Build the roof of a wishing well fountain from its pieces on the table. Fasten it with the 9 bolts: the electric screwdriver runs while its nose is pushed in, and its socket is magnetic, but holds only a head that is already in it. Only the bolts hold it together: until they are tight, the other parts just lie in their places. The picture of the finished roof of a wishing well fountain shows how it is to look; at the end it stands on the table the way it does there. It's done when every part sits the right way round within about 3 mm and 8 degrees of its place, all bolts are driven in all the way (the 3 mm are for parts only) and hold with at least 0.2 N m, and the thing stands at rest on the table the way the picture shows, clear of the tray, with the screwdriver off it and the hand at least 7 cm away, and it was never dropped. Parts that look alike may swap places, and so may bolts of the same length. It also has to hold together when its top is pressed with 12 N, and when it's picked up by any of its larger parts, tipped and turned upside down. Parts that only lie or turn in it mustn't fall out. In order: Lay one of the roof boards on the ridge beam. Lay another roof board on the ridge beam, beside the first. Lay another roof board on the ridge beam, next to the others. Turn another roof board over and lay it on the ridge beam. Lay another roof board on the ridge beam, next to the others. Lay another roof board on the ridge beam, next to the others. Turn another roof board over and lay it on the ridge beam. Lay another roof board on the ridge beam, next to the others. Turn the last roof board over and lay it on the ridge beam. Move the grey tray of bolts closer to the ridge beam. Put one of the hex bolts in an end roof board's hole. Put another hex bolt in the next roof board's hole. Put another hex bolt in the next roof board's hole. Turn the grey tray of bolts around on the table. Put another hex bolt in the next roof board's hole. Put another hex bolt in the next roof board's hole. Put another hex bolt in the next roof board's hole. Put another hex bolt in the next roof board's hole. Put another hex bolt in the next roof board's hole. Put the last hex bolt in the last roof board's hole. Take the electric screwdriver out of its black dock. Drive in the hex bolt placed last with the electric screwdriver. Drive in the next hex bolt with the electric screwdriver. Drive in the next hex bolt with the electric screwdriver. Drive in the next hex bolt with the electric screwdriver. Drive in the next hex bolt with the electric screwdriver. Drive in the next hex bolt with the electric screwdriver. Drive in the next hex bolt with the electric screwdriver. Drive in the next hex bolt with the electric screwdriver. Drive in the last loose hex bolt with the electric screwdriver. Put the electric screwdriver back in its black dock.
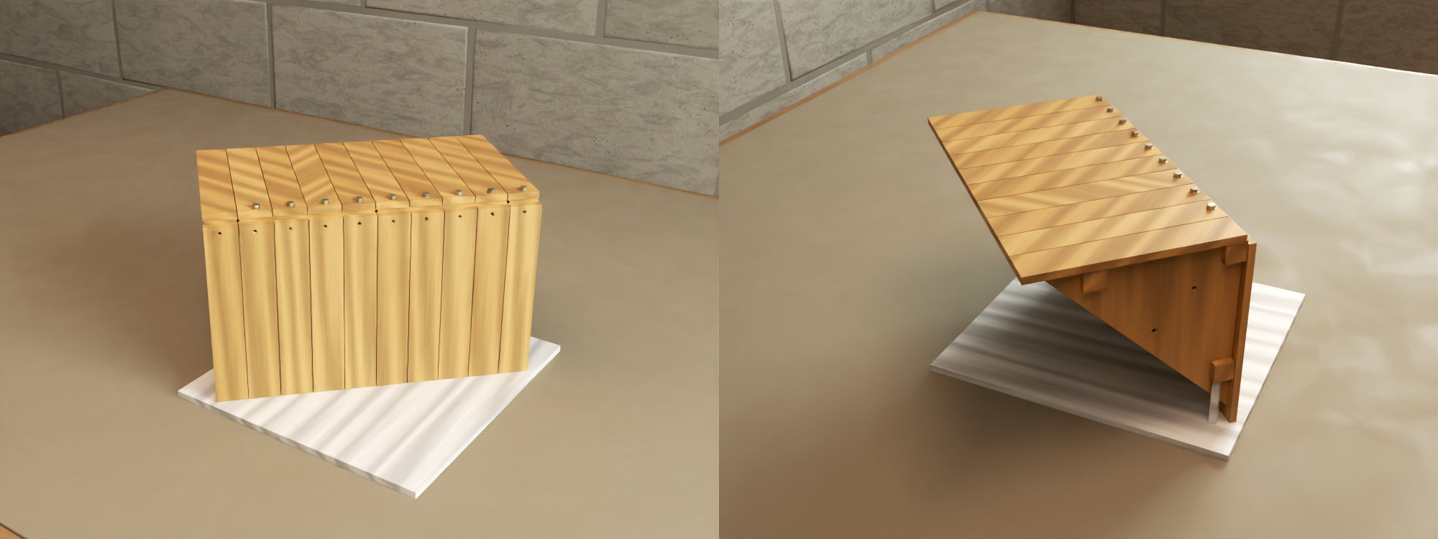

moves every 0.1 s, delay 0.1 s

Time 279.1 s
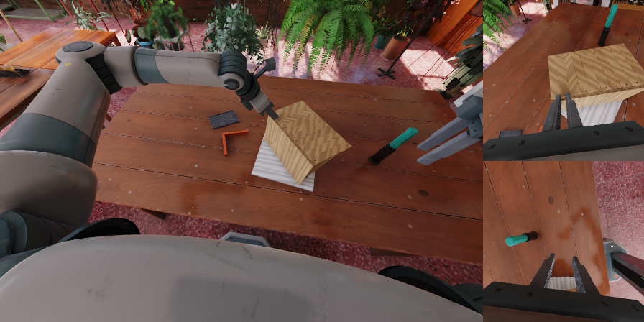C559 R627595311500600500449500414044e664539236 L530611370555580525541500409012e408553348

L460519522494528521500
L461518520495531523500
L462517518497533524500
L463517518500533525500
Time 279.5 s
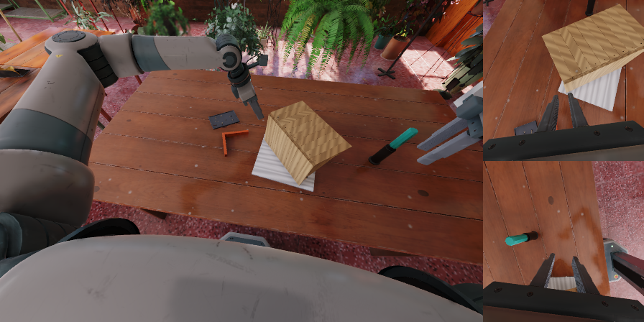C559 R627595311500600500449500414044e664539235 L516618379537593503507500400024e412548349

L464516519503533525500
L464516521506533525500e536489507
L465516522508533525500
L466515523511533524500
